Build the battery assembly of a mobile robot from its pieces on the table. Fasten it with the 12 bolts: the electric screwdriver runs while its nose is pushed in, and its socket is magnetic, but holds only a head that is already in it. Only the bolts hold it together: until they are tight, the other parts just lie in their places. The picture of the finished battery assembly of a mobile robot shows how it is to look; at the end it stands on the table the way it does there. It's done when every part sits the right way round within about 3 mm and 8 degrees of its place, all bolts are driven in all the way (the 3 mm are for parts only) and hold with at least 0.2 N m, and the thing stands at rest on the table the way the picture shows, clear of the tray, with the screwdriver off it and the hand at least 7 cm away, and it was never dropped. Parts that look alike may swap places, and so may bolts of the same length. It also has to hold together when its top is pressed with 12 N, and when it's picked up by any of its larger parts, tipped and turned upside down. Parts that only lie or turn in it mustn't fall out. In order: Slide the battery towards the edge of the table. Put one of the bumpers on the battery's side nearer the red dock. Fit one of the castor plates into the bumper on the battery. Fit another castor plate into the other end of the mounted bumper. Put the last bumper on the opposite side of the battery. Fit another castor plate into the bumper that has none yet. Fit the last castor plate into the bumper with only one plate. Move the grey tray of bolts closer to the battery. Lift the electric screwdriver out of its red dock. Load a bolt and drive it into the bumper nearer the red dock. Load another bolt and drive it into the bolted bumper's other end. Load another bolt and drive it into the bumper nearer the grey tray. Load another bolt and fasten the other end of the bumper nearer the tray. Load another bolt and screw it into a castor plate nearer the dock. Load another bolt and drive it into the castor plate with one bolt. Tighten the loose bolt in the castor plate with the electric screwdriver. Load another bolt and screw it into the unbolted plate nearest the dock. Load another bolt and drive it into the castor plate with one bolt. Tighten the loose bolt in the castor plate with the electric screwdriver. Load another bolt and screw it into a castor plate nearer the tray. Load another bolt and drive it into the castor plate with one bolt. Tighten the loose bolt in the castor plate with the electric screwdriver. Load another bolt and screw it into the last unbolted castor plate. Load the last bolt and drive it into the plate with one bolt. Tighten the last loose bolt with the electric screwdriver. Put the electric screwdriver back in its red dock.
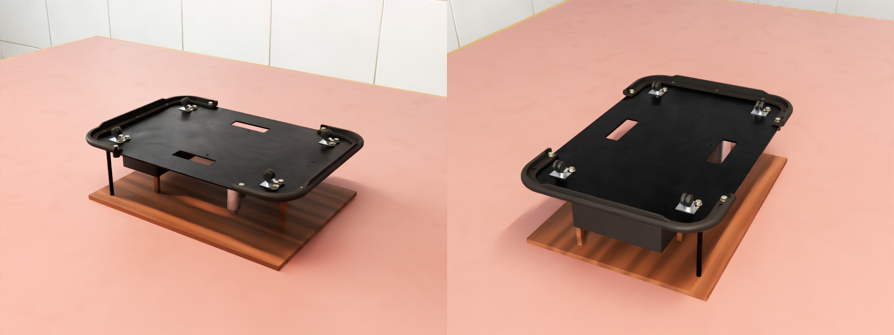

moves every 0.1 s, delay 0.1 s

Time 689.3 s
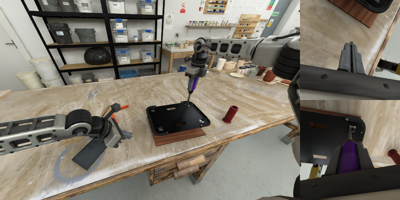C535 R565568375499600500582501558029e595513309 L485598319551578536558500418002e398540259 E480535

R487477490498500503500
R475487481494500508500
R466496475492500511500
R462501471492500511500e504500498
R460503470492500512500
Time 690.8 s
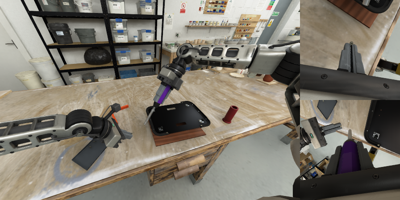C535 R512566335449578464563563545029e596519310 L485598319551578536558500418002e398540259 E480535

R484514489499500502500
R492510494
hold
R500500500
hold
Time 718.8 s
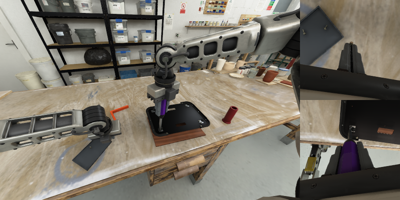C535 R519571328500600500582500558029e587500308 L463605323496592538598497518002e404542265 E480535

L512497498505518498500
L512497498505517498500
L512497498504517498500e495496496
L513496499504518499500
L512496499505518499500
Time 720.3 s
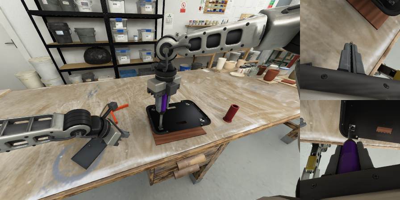C535 R519567328500600500582500558029e587497307 L483598320547579539566499425002e399538260 E480535

R501488498 L505501498502508499500
L502499500
R500497500 L501498500501501500500
hold
hold
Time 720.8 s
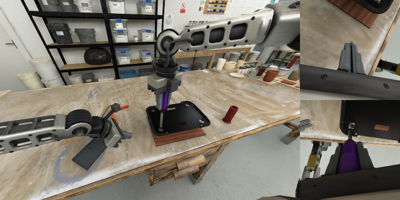C535 R519563327500600500582500558029e588497306 L485598319551578536557500418002e399540260 E480535

hold
hold
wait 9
R499496501498500503500
R497492502496500506500
R494495504494500509500
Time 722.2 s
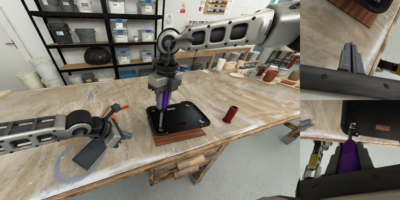C535 R519561328495600497582505558029e589498306 L485598319551578536558500418002e399540260 E480535

R492501505492500512500
R491504505490500514500
R491503505490500515500
R491503505490500514500
R491503505490500514500
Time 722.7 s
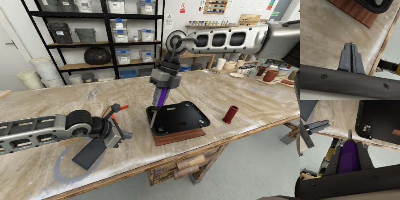C535 R514563330471594480576535554029e594508308 L485598319551578536558500418002e399540260 E480535

R492503505490500514500
R492503505491500514500
R490506503491500513500
R488509501492500512500e499513504
R488512497495500508500 Le501496501
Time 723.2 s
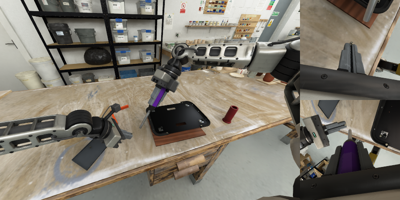C535 R508566332449578464564562546029e595516310 L485598319551578536558500418002e399540260 E480535

R489514494
R493510495
hold
R500499500
hold
hold
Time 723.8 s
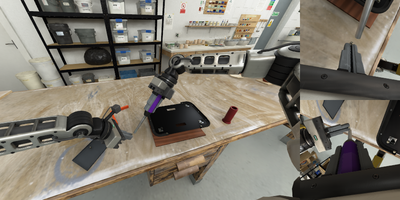C535 R505571331447577463562564545029e594519312 L485599319551578536558500418002e399540260 E480535

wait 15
R499500500
R495502502
R493504503
R495504501
R497503499 L500499500
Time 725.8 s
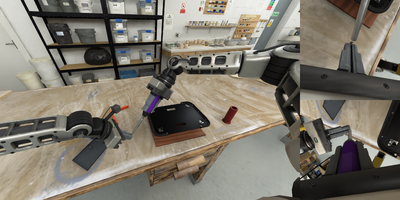C535 R503573331447577463562564545029e592519313 L485599319551578536558500418002e399540260 E480535

R498503498
R498503499
R497504498
R496505497
R496505496
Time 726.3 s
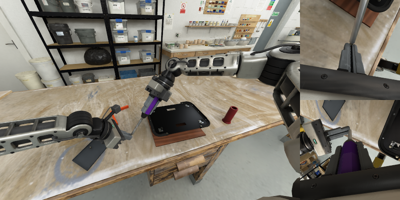C535 R502575331447577463562564545029e591519313 L485600319551578536558500418002e399540260 E480535

R496505497
R497505497499500500500
hold
hold
R498502498
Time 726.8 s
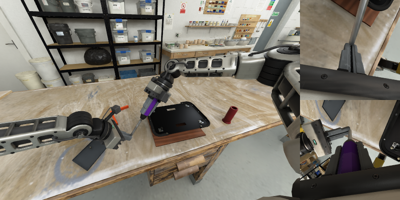C535 R501576330447576463562564544029e591520314 L485600319551579536558500418002e399540260 E480535

hold
R499502499
R502499500
R503497500
L502496501
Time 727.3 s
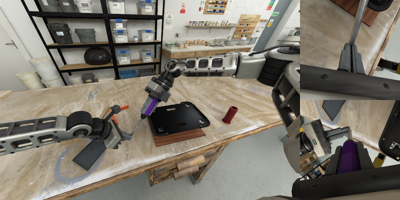C535 R502575331447576463562564544029e591520313 L485599319551578536558500418002e399540260 E480535

hold
hold
hold
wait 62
L501499501500500500515
L501499501500500500513
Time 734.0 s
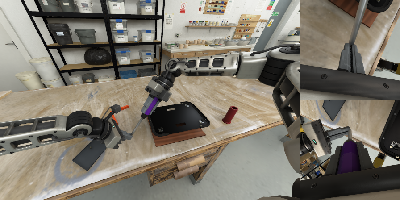C535 R502575331447576463562565544029e591520313 L485599319551578536558500418002e399539260 E480535

L500500500
R500499500
R501497501
R505491504
R510484507501500499500 L498499499
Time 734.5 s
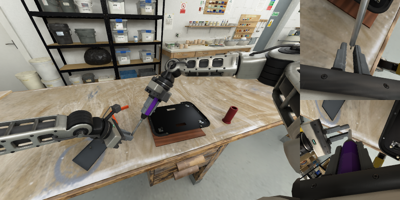C535 R503574331448576463562564544029e592519313 L485599319551578536558500418015e399539260 E480535

R511481506504500494500 L490496493500501500500
R509483502508500490500 L481493489500502501500
R507485498509500487500 L477498491500507504500
R507486498509500486500 L478504497501513508500
R508488498509500487500 L479507501501516509500
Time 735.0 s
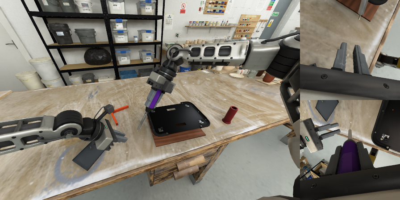C535 R507566332461588472572548551029e591510311 L477598316550580532551503414015e394537254 E480535

R508489498510500487500 L480508501500516509500
R509492498510500487500 L481508501500516509500
R511496499509500486500 L481508501501516509500
R514500499509500486500 L480509501501516509500
R514503499509500487500 L479509501500516509500
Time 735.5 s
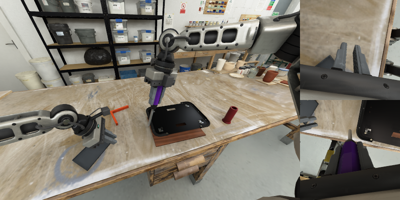C535 R513562331485598490580518557029e587501308 L466602316544588519522510403015e394537254 E480535

R513505500507500490500e494490494 L479508502500516509500
R510504500505500492500 L480508502501516510500
R505501500503500496500 L480507502501516510500e504496505
Re500498500 L479507502501516509500
R501500500500500500500 L478509502500516509500
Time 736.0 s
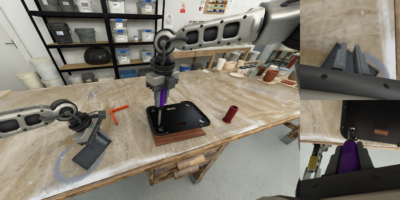C535 R518564331499600500582501558029e585497307 L454607318531595508486512402015e396537257 E480535

L479509502500516509500
L479506503501516509500e504495505
L479507503501516509500
L479507503501516509500
L479508503501516510500
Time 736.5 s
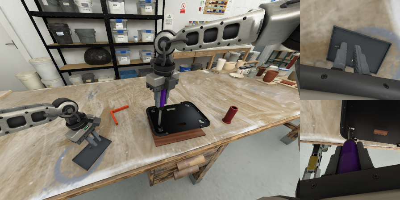C535 R518564331500600500582500558029e585497307 L442611319516599501455508411015e398536259 E480535

L479507504501515510500
L479507503500515509500
L482506502500513507500
L487504502501510506500
L493502501
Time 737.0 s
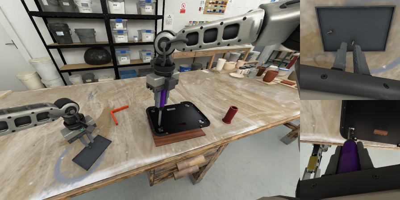C535 R518564331500600500582500558029e585497307 L433614320502600500435501424015e399536260 E480535

L498500500500501501500
hold
hold
hold
hold
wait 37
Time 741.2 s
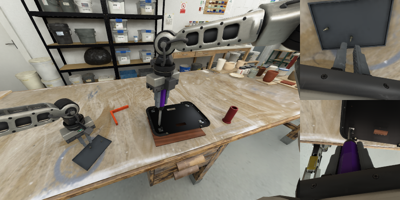C535 R518564331499600500582500558029e585497307 L432614320500600500433500426015e399536260 E480535

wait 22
L500500500500500500495
R500503499 L500503500500496500500
R500508499 L500507499500490500500
R500509500 L501509498500488500500
R499508500 L501509498500489500500
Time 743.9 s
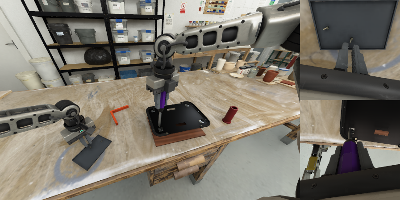C535 R518566331500600500582501558029e585498307 L432617320500600500442500419009e399537260 E480535

R499506500 L501510499500493500500
R500503500 L500510500
R500502500 L500507500
R500502500 L500503500500500500491
R500502500
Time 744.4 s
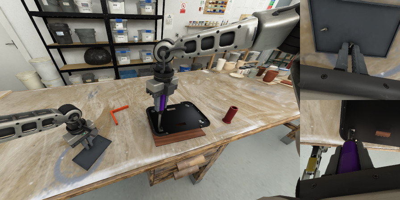C535 R518569331499600500582501558029e585499308 L432620320500600500447500415000e400539261 E480535

R500501500
R500500500
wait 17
L500498499
L500487499
L504478499500497498500
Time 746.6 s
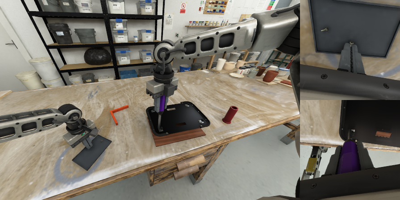C535 R518569331500600500582501558029e585499308 L432618320500600500447500415002e399538260 E480535

R500500500 L514480499500492494500
L523487499500487492500
R500500500 L525491499500485491500e499497499
R500500499 L526493498501485490500
L526493499501485490500
